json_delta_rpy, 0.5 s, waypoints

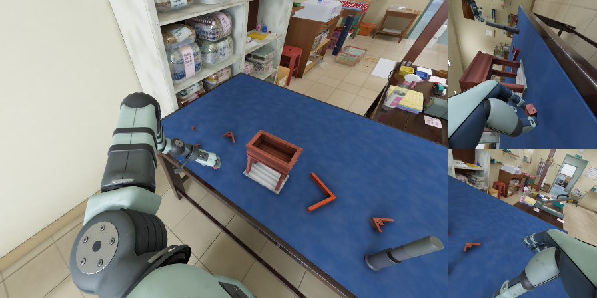R 522 -504 1084, 0 50 -87, 100 0 0, 81, tips 13 -10 103, 18 89 104, 3 89 105, -11 90 102. L 459 382 797, 49 -6 -87, -28 93 -22, 8, tips 13 -24 104, 13 -53 106, 5 -37 60, -9 -34 53. Base. Head 39 48. Camera 115 50 1439, 52 42 -74, 63 -77 0

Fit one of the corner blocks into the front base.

{"left": {"position": {"x": -0.4, "y": -1.2, "z": -3.7}, "rotation": {"roll": 9.8, "pitch": -8.7, "yaw": -11.9}, "grip": 0.00, "thumb": {"thumb_x": 0.0, "thumb_y": -4.7, "thumb_z": -0.9}, "index": {"index_x": 1.0, "index_y": 4.0, "index_z": -1.2}, "middle": {"middle_x": 0.0, "middle_y": 0.0, "middle_z": -1.3}, "ring": {"ring_x": 0.0, "ring_y": 0.0, "ring_z": -1.2}}, "base": {"forward": 0.0, "left": -0.1, "turn_left": 0.0}}
